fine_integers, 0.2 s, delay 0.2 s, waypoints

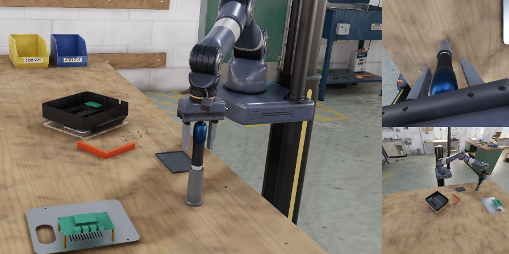R 476 511 164, 0 0 -100, 100 -2 0, 56. Base. Camera 1029 1664 664, -39 -86 -33, -92 39 8
47567,51139,16392,22423,21945,38,5624,0,0,0

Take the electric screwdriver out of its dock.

47571,51142,16399,22410,21948,47,567,2,-37,0
